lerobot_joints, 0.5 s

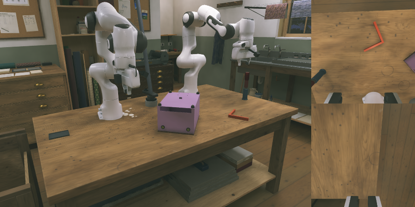R joints -39 3 29 116 -1 62 -100, 611 -461 330, 0 0 -100, 100 0 0, 13. L joints 15 -16 -22 131 -6 64 -5, 524 430 359, 0 0 -100, -3 -100 0, 58. Camera 1519 -845 592, -82 48 -32, 51 86 -3
{"right_j1.pos": -38.9, "right_j2.pos": 2.6, "right_j3.pos": 28.9, "right_j4.pos": 115.9, "right_j5.pos": -1.2, "right_j6.pos": 62.0, "right_j7.pos": -99.5, "right_grip.pos": 16, "left_j1.pos": 14.9, "left_j2.pos": -15.8, "left_j3.pos": -21.9, "left_j4.pos": 130.7, "left_j5.pos": -6.3, "left_j6.pos": 64.0, "left_j7.pos": -5.4, "left_grip.pos": 72}

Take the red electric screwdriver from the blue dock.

{"right_j1.pos": -38.9, "right_j2.pos": 2.6, "right_j3.pos": 28.9, "right_j4.pos": 115.9, "right_j5.pos": -1.2, "right_j6.pos": 62.0, "right_j7.pos": -99.5, "right_grip.pos": 16, "left_j1.pos": 7.3, "left_j2.pos": -20.4, "left_j3.pos": -28.5, "left_j4.pos": 135.8, "left_j5.pos": -11.1, "left_j6.pos": 62.7, "left_j7.pos": -12.1, "left_grip.pos": 71}
